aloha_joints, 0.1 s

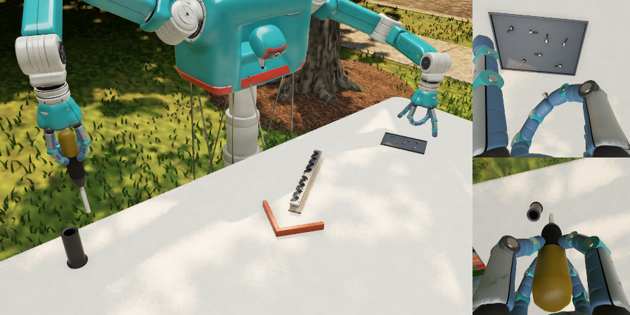R joints 36 126 -69 91 128 -66 -59, 230 -690 288, 0 4 -100, 86 51 2, 26, tips 0 -19 123, 20 0 123, 0 21 123, -20 0 123. L joints 40 58 -45 87 -106 81 100, 477 373 93, 2 -10 -99, 33 94 -9, 0, tips 0 5 111, 84 0 118, 0 -6 110, -78 0 121. Torso joints 494. Base. Camera 1002 -911 734, -64 56 -53, 66 75 0
[0.703, 1.012, -0.780, 1.511, -1.855, 1.421, 1.747, 0.00, 0.000, 0.005, 0.111, 0.084, 0.000, 0.118, 0.000, -0.006, 0.110, -0.078, 0.000, 0.121, 0.622, 2.191, -1.203, 1.585, 2.225, -1.160, -1.028, 0.21, 0.000, -0.019, 0.123, 0.020, 0.000, 0.123, 0.000, 0.021, 0.123, -0.020, 0.000, 0.123, 0.494, 0.000, 0.000, 0.000]

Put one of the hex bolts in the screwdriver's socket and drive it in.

[0.680, 1.033, -0.786, 1.571, -1.825, 1.377, 1.489, 0.00, 0.000, 0.001, 0.108, 0.086, 0.000, 0.117, 0.000, -0.001, 0.107, -0.078, 0.000, 0.121, 0.631, 2.227, -1.178, 1.736, 2.247, -1.140, -0.920, 0.09, -0.001, 0.005, 0.108, -0.011, 0.001, 0.102, -0.004, -0.014, 0.099, 0.014, 0.001, 0.099, 0.495, 0.000, 0.000, 0.000]
